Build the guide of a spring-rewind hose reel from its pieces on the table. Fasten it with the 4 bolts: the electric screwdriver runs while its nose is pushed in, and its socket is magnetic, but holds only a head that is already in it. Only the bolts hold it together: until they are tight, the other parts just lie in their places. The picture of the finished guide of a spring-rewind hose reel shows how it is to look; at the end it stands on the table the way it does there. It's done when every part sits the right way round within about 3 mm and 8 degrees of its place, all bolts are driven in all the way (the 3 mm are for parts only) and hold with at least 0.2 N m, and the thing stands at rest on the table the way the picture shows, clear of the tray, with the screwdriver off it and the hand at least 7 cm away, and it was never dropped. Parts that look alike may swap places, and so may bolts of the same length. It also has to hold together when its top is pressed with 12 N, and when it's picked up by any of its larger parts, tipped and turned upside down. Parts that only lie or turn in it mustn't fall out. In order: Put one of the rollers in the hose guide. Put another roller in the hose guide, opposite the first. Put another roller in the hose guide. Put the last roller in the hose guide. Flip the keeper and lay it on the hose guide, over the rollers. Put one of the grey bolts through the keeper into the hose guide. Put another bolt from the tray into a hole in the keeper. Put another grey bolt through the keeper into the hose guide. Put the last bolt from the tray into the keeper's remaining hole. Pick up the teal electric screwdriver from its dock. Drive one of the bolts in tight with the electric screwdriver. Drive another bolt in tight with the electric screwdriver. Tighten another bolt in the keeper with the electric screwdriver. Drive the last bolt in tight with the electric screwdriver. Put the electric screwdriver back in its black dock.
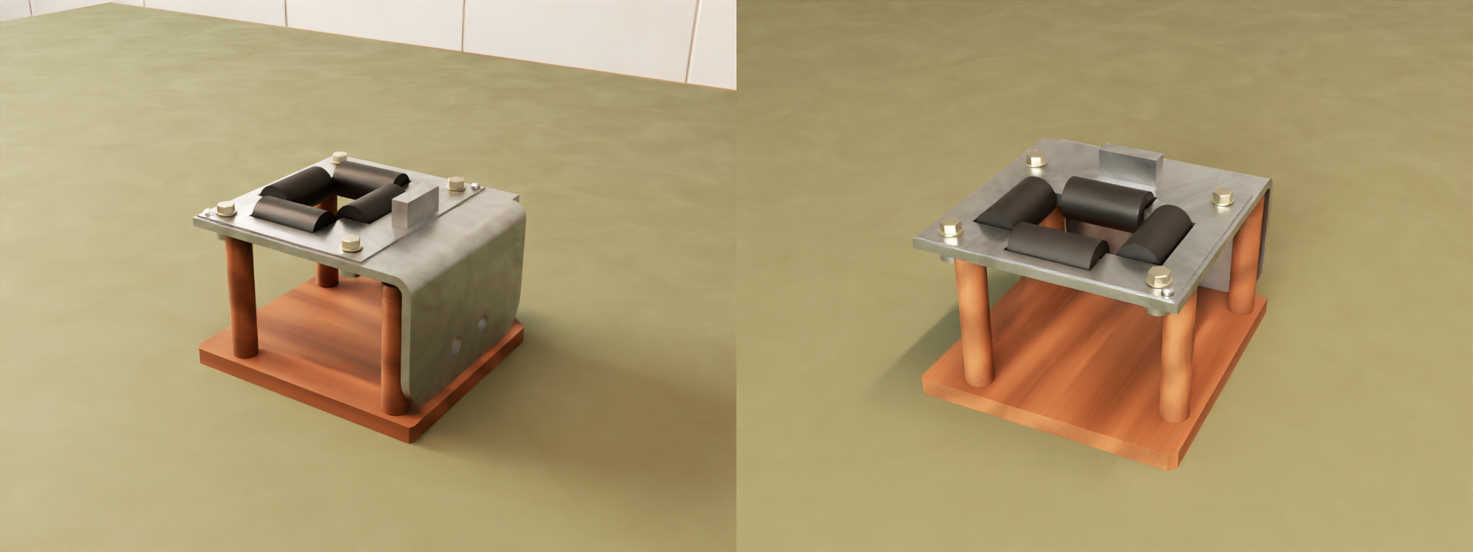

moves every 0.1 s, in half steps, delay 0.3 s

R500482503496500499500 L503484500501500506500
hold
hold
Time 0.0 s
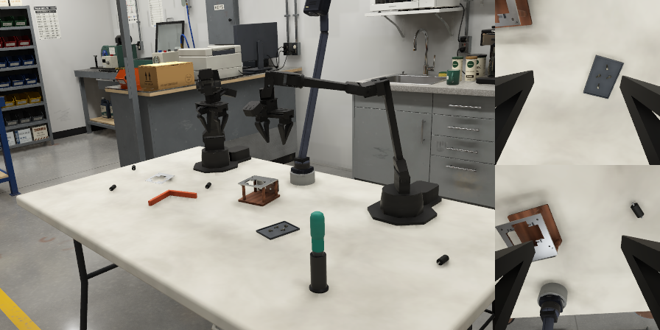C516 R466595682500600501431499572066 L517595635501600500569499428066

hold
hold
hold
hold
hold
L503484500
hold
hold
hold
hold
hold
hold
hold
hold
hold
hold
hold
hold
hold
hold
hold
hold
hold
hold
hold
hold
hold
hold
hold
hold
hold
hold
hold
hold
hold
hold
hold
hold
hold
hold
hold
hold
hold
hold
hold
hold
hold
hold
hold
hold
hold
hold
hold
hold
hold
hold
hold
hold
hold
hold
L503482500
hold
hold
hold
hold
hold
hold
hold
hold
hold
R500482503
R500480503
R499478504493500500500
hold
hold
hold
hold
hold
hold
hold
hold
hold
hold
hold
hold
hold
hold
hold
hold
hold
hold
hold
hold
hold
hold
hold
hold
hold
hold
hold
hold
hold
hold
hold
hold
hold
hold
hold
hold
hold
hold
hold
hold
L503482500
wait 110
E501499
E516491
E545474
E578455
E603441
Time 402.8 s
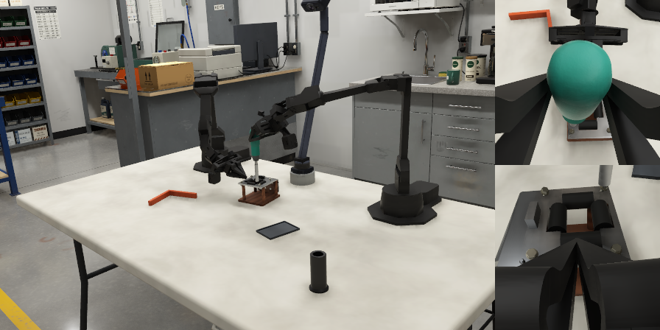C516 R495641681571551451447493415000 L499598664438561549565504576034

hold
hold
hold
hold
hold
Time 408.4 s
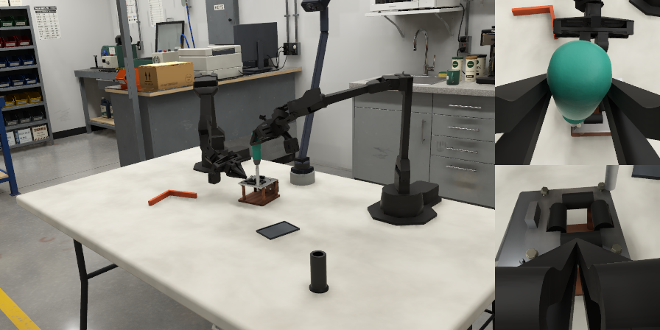C516 R495641681571551451447493415000 L500601661437561549564505577034

L490466504502500504500
L495464511
L496464518503502506500
L496468521
L495470520503502506500
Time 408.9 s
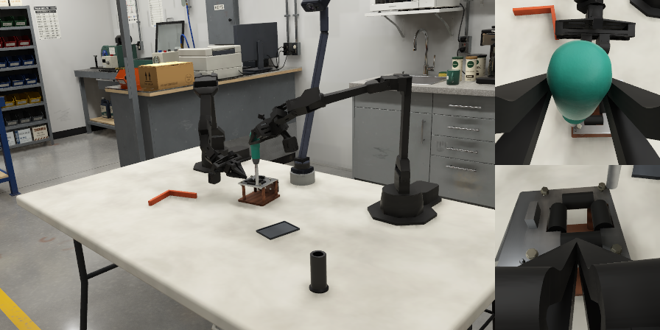C516 R495641681571551451447493415000 L499600661438561549564504577034

L496474516
hold
hold
hold
L494478503
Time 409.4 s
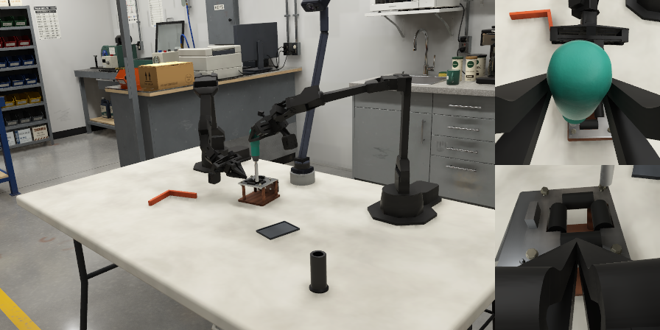C516 R495641681571551451447493415000 L499598664438561549565504576034

hold
hold
hold
hold
hold
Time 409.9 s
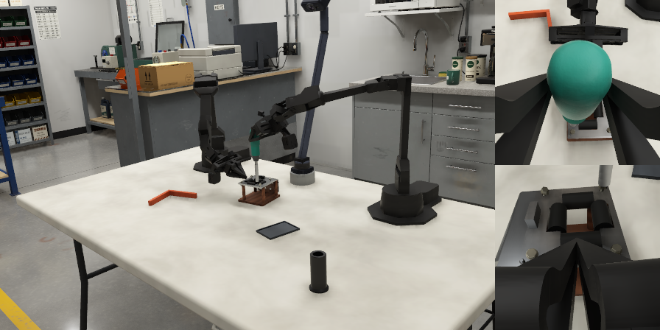C516 R495641681571551451447493415000 L499598664438561550565504576034

hold
hold
hold
hold
hold
hold
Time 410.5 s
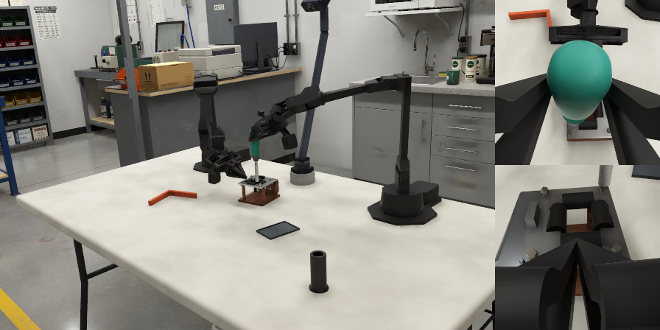C516 R495641681571551451447493415000 L499598664438561550565504576034

hold
hold
hold
hold
hold
hold
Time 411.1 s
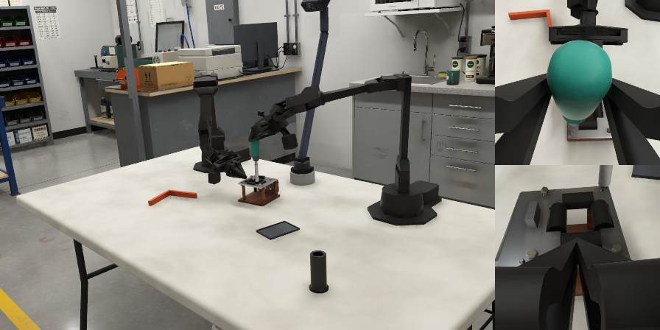C516 R495641681571551451447493415000 L499598664438561550565504576034

hold
hold
hold
hold
hold
hold
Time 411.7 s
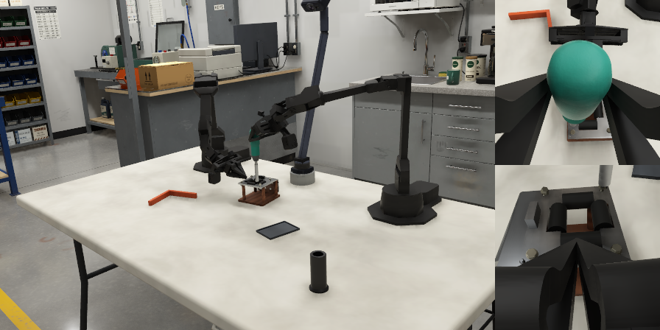C516 R495641681571551451447493415000 L499598664438561550565504576034

hold
hold
hold
hold
hold
hold
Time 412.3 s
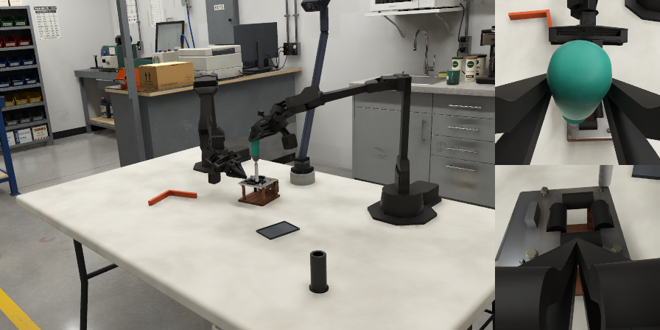C516 R495641681571551451447493415000 L499598664438561550565504576034

hold
hold
hold
hold
hold
hold
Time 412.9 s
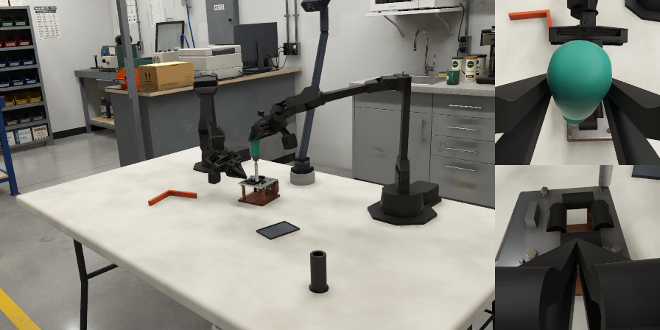C516 R495641681571551451447493415000 L499598664438561550565504576034

hold
hold
hold
L500474500502500507500
L507462496503500508500
L514458488503500511500
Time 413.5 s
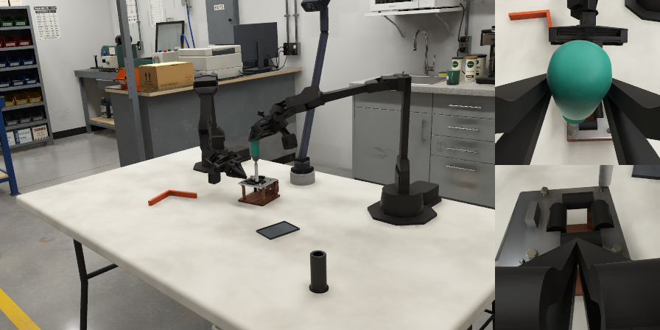C516 R495641681571551451447493415000 L499598664438561550565504576034

L519458483
L522458480
L521456481503498511500
L515466487503498508500
L507486490502498504500
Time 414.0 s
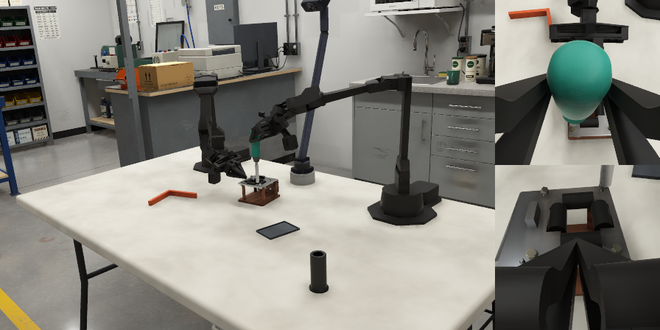C516 R495641681571551451447493415000 L500598663438561550565504576034

L501496496501498501500
L499494499
L499494501501500501500
hold
L497498503
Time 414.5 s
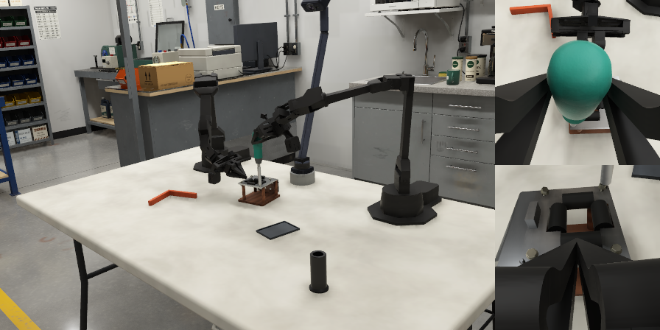C516 R495641681571551451447493415000 L501600661438561549565504576034

L497500503
hold
hold
hold
hold
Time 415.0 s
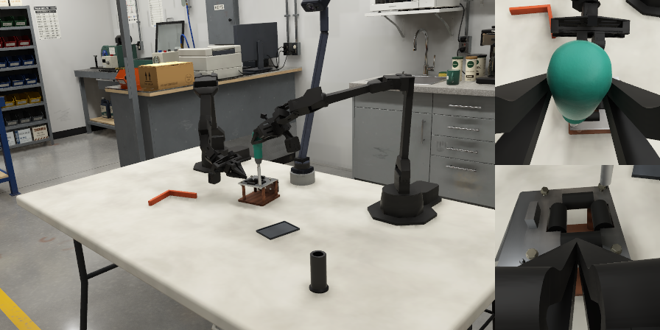C516 R495641681571551451447493415000 L501600661438561550565504576034

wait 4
L499498501
L501474501500500506500
L504446504503500511500
L506436506503500514500
hold
L503454506502500510500
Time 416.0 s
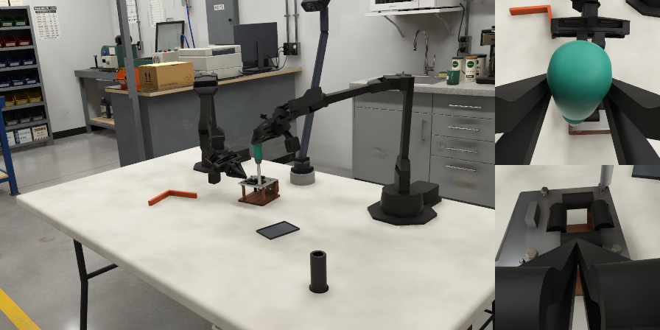C516 R495641681571551451447493415000 L501600661438561550565504576034

L502476504502500504500
L500484506
L500486506502500504500
L499488504
L499490504
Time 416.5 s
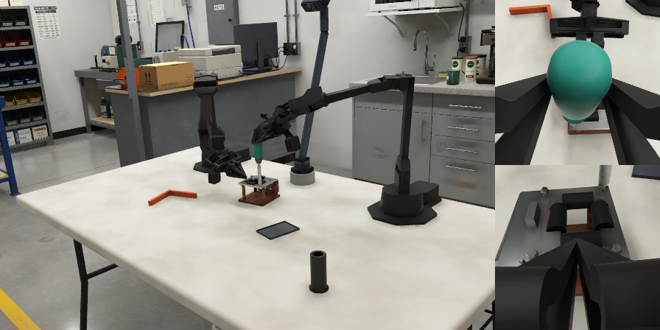C516 R495641681571551451447493415000 L501599662438561549565504576034

L499492501
L497494500501498501500
L497494500
L497496500
hold
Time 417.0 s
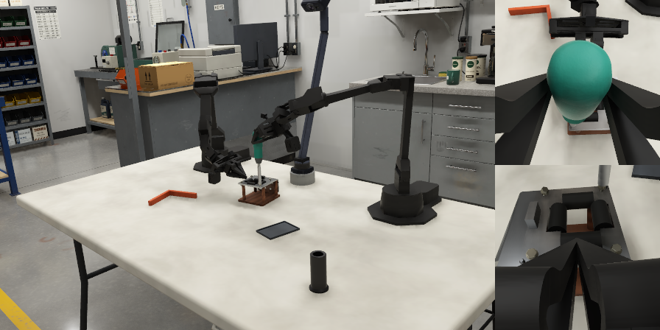C516 R495641681571551451447493415000 L501600662438561550565504576034

L496498499500500500500
L496500499
hold
hold
hold
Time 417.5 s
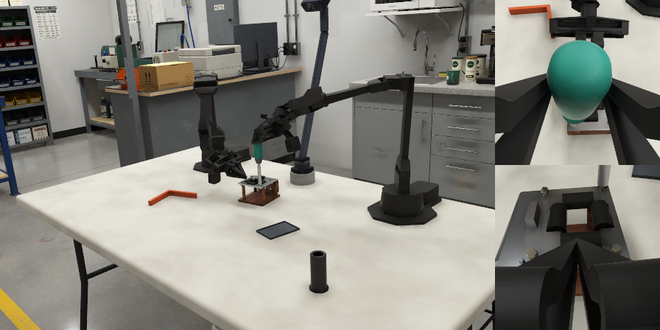C516 R495641681571551451447493415000 L501600662438561549565503576034

hold
hold
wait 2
L497488500500500503500
L500468503502500507500
L497458506
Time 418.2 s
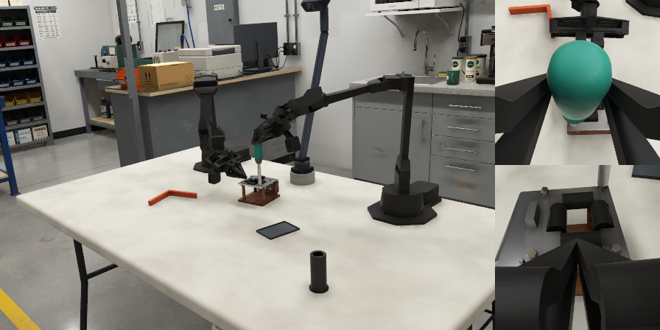C516 R495641681571551451447493415000 L501600662438561549565503576034

L489462512
L481464515
L476470516
L476476513
hold
hold
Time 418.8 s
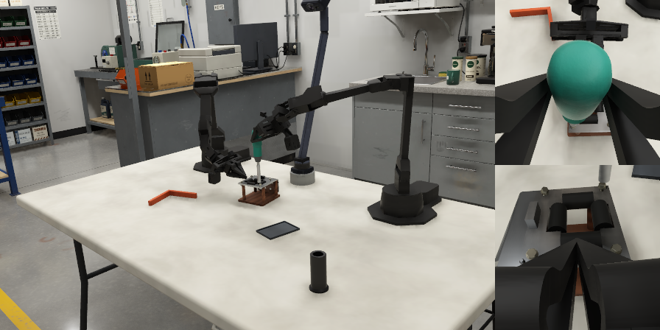C516 R495641681571551451447493415000 L500598663438561549564504576034

L493478504
hold
hold
hold
hold
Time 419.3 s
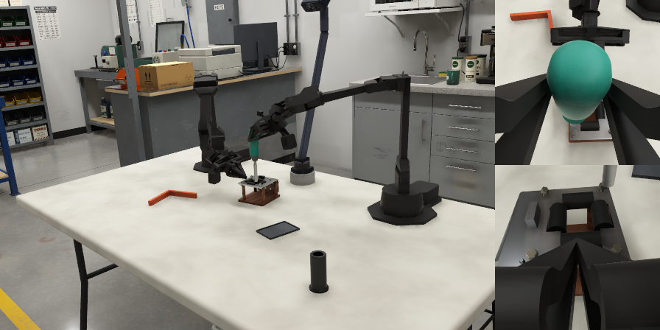C516 R495641681571551451447493415000 L498598664438561549565504576034

hold
hold
hold
hold
hold
hold
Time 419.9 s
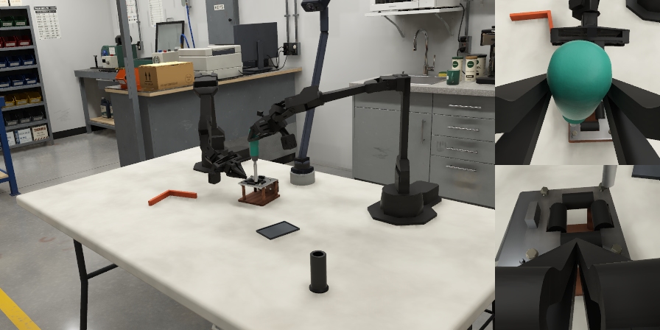C516 R495641681571551451447493415000 L498598664438561549565504576034

hold
hold
hold
hold
hold
hold
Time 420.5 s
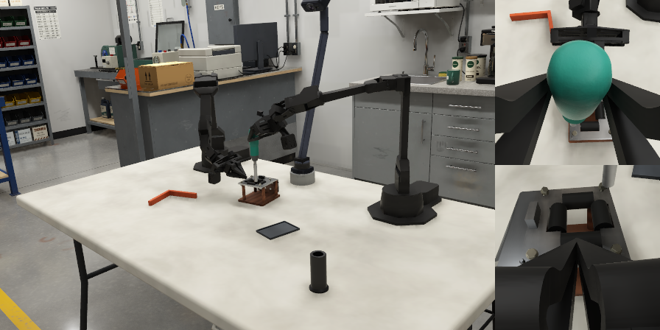C516 R495641681571551451447493415000 L498598664438561549565504576034

hold
hold
hold
hold
hold
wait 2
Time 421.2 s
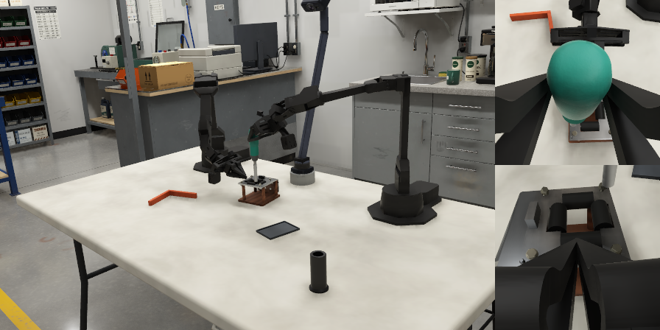C516 R495641681571551451447493415000 L498598664438561549565504576034

hold
hold
hold
hold
hold
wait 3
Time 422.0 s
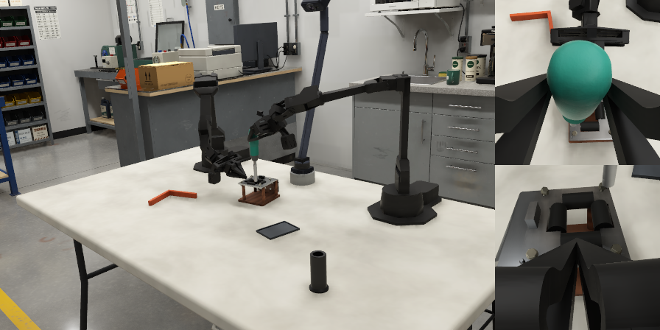C516 R495641681571551451447493415000 L498598664438561550565504576034

hold
hold
hold
hold
hold
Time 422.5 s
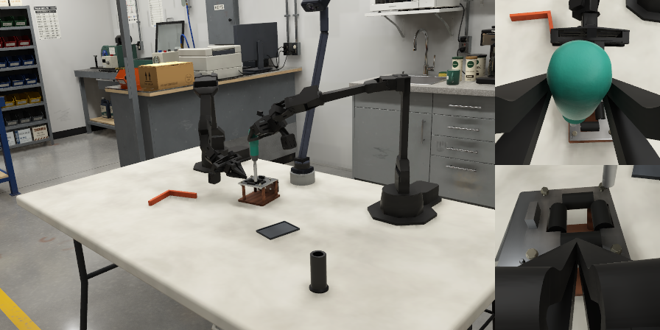C516 R495641681571551451447493415000 L498598664438561550565504576034

hold
hold
L501472501502500507500
L508458497503500508500
L517456491503500511500
L524458487
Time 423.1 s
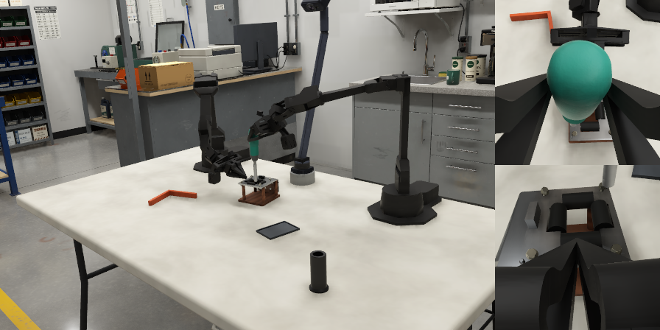C516 R495641681571551451447493415000 L498598664438561550565504576034

L527460484
L522458485503498511500
L513470490503496508500
L501488493502498504500
L498496496501498501500
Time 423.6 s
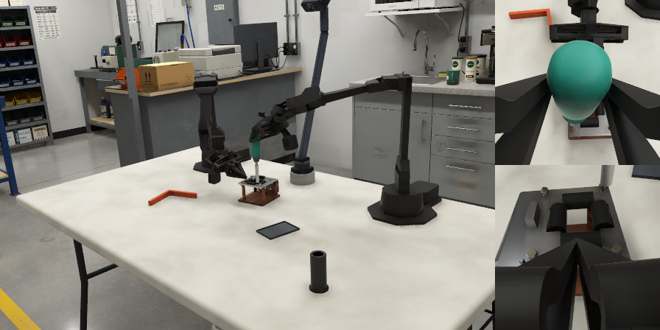C516 R495641681571551451447493415000 L500598663438561550565504576034

L497496497
L497498500
hold
L497498500
L499500501500500500500
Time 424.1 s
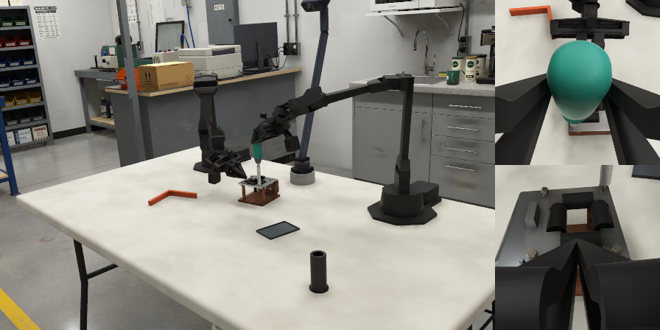C516 R495641681571551451447493415000 L501599662438561549565504576034

hold
L500500500
hold
hold
hold
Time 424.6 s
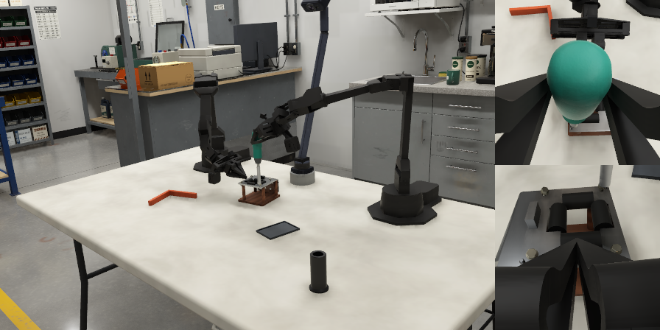C516 R495641681571551451447493415000 L501600662438561549564503576034

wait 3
L500496500
L503472500500500506500
L507446501503500511500
L508436500503500514500
L511436500
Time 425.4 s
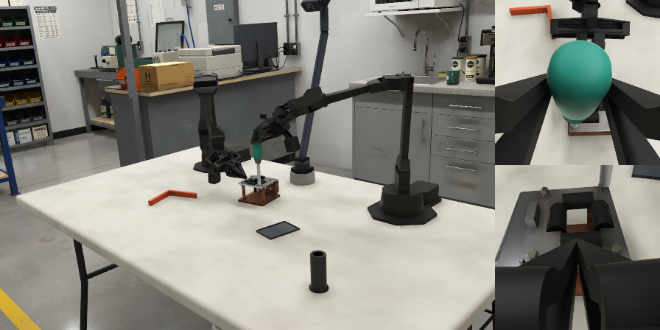C516 R495641681571551451447493415000 L501600662438561549564503576034

L507454498502500510500
L503480500500500506500
L500492500500500503500
L500494500
L500496500
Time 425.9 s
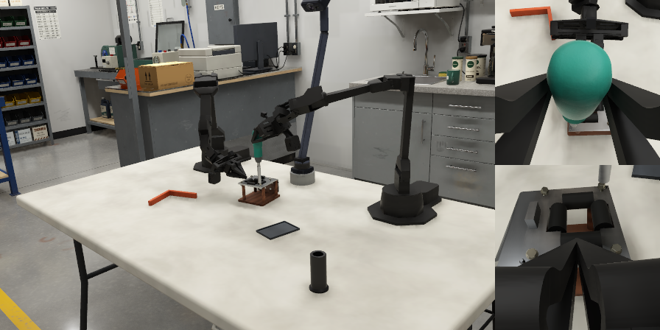C516 R495641681571551451447493415000 L501599662438561550564504576034

hold
L497494500
L497494500501498501500
L497496500
L497498500
